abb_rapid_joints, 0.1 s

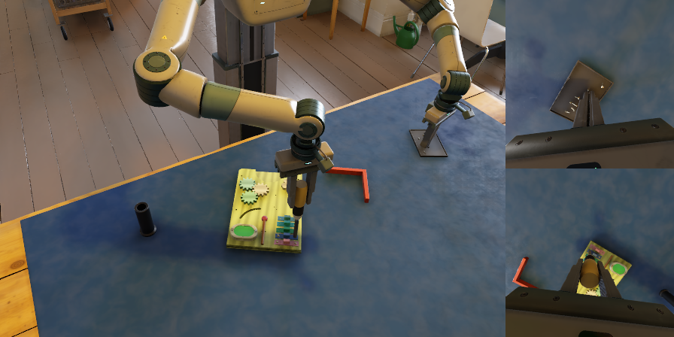R joints 72 39 -87 92 -105 82 65, 635 -235 938, 0 0 -100, -20 -98 0, 34. L joints 34 53 -58 93 61 -79 -133, 505 397 776, -8 -2 -100, 22 -98 1, 2. Torso joints 845. Base. Camera 1206 -673 1736, -64 34 -69, 47 88 0
T_ROB_R: MoveAbsJ [71.9,38.9,-87.0,91.6,-104.6,82.2,65.0], vmax, fine, tool0;
T_ROB_R: g_MoveTo 34.2;
T_ROB_L: MoveAbsJ [33.7,52.5,-58.0,92.5,61.5,-78.9,-133.4], vmax, fine, tool0;
T_ROB_L: g_MoveTo 1.8;
Set_torso [845.2];
Set_base [0.0,0.0,0.0];

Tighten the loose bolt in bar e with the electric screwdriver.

T_ROB_R: MoveAbsJ [71.5,38.9,-87.1,91.5,-104.9,81.6,65.0], vmax, fine, tool0;
T_ROB_R: g_MoveTo 0.3;
T_ROB_L: g_MoveTo 0.0;
